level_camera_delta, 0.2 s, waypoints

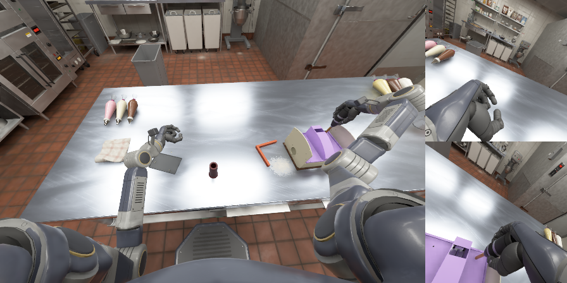R 598 476 482, -2 100 3, 10 -3 99, 27, tips 16 27 124, 23 69 125, 6 69 124, -10 43 56, -22 41 51. L -148 517 431, 76 50 43, 49 0 -87, 4, tips 18 -33 106, 18 -60 108, 7 -44 74, -10 -40 66, -21 -39 59. Base. Camera 675, 0 80 60, 100 0 0

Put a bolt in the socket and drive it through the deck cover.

R499508499499499500486t504529489i498485496m499486495r500500500l501499501 L501500501500500498499t500500500i500500500m500500500r500500500l500500501 B500500500
